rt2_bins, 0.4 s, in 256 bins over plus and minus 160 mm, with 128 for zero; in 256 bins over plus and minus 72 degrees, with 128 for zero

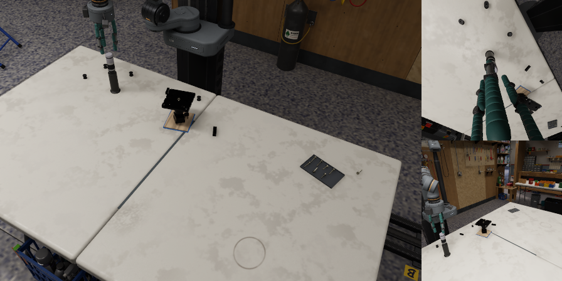R 471 -157 237, -1 -3 -100, -100 -2 1, 52. Base. Camera 1535 865 1098, -64 -30 -71, -46 89 4

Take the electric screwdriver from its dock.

0 127 129 117 131 128 127 148 128 128 128
